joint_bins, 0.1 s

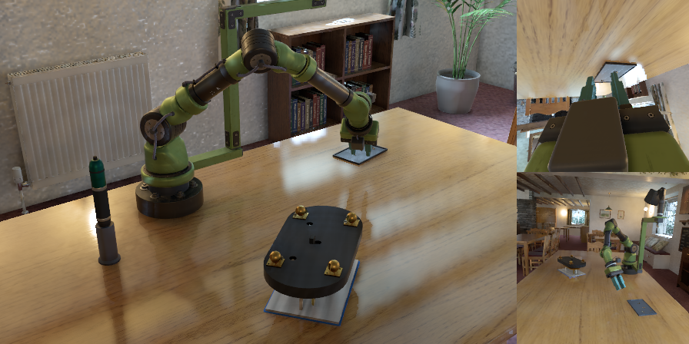R joints -33 48 38 91 7 41 86, 159 513 70, -39 49 -77, -79 -61 1, 30. Camera 1268 -612 718, -74 52 -42, 58 81 -2

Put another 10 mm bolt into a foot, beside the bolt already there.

120 141 130 112 126 133 122 81
